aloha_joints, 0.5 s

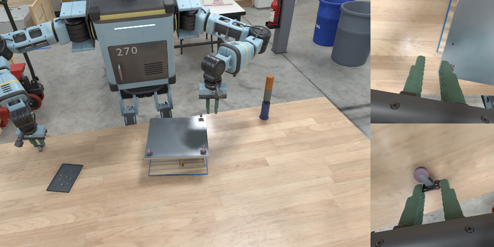R joints 95 83 -126 102 -98 62 30, 243 -521 23, -28 -5 -96, -12 -99 8, 24. L joints 83 58 -77 119 -102 90 48, 400 270 192, 0 -1 -100, -19 -98 1, 22. Torso joints 487. Base. Camera 1377 0 927, -77 12 -62, 18 98 -4
[1.453, 1.021, -1.337, 2.081, -1.784, 1.579, 0.843, 0.20, 1.664, 1.441, -2.197, 1.784, -1.718, 1.084, 0.526, 0.22, 0.487, 0.000, 0.000, 0.000]

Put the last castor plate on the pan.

[1.406, 0.935, -1.302, 2.075, -1.767, 1.487, 0.956, 0.20, 1.715, 1.489, -2.137, 1.869, -1.692, 1.184, 0.460, 0.00, 0.487, 0.000, 0.000, 0.000]
